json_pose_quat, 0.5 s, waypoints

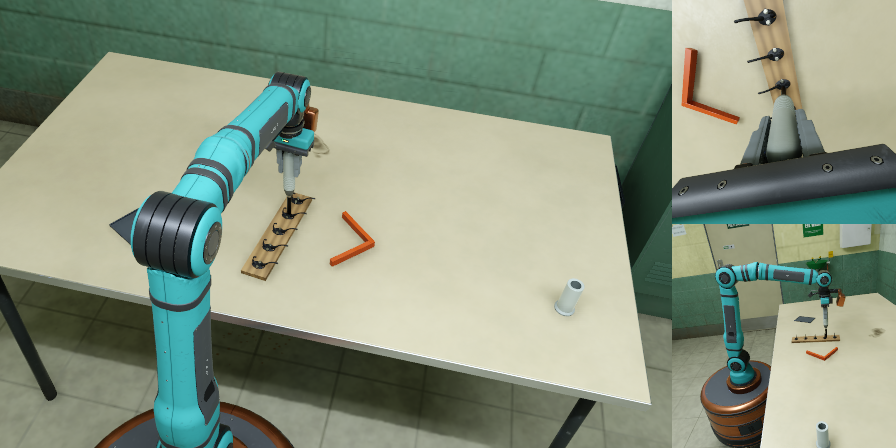R 643 224 166, 1 0 -100, -29 96 -1, 30. Base. Camera -300 -555 1199, 59 39 -71, 60 -80 5
{"arm": {"position": [0.643, 0.224, 0.166], "rotation": [0.003, -0.149, 0.989, -0.002], "gripper": 0.030}, "base": [0.000, 0.000, 0.000]}

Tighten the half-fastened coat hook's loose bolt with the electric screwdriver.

{"arm": {"position": [0.642, 0.224, 0.161], "rotation": [0.003, -0.149, 0.989, -0.001], "gripper": 0.001}}
